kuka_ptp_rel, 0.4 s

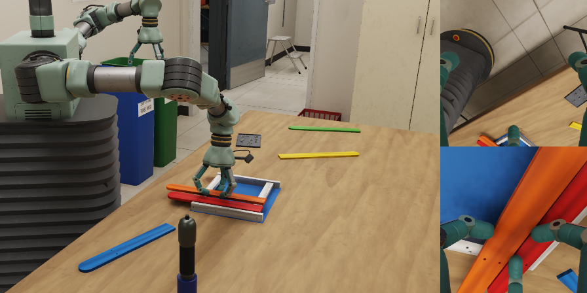R joints 97 23 -126 90 -105 81 -23, 502 -176 787, -9 -17 -98, -45 -87 19, 45, tips 0 -33 133, 24 17 132, -24 17 132. L joints 146 80 -122 119 -122 136 42, 330 434 1051, 0 1 -100, 58 81 0, 140, tips 0 78 147, 68 -39 147, -68 -39 147. Torso joints 314. Base. Camera 303 -1504 1421, 14 93 -34, 99 -15 2

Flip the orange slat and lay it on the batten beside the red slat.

R: PTP_REL {A1 -0.42, A2 -0.44, A3 -0.09, A4 -0.92, A5 0.17, A6 0.06, A7 -0.73}
R: GRIP(29.8)
L: GRIP(139.8)
